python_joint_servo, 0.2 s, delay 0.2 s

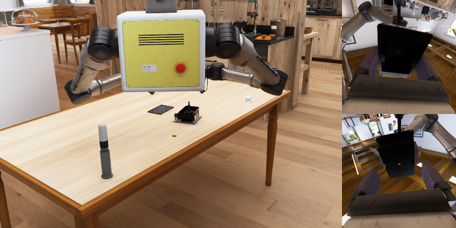R joints 40 43 -57 104 142 -40 -86, 470 -67 307, 0 100 0, -100 0 0, 94. L joints 38 34 -54 103 128 -38 -76, 470 4 305, 0 -100 0, 100 0 0, 81. Torso joints 424. Base. Camera -1323 -92 733, 94 5 -34, 4 -100 -3
right.servo_j([0.694, 0.753, -0.993, 1.821, 2.476, -0.703, -1.493])
right.gripper.move(0.094)
left.servo_j([0.659, 0.587, -0.948, 1.802, 2.240, -0.667, -1.324])
left.gripper.move(0.081)
torso.move(0.424)
base.move(0.000, 0.000, 0.000)

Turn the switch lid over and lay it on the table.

right.servo_j([0.724, 0.688, -1.037, 1.818, 2.407, -0.641, -1.439])
left.servo_j([0.658, 0.586, -0.946, 1.802, 2.242, -0.668, -1.326])
left.gripper.move(0.071)
